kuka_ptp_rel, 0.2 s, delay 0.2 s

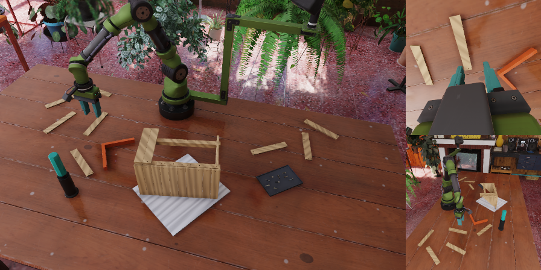R joints 35 19 -20 114 -7 56 109, 232 -288 97, 1 1 -100, 5 100 1, 44. Camera 1028 377 887, -70 -17 -70, -25 97 2

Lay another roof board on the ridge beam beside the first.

PTP_REL {A1 2.84, A2 1.81, A3 2.36, A4 0.18, A5 0.65, A6 -2.65, A7 0.14}
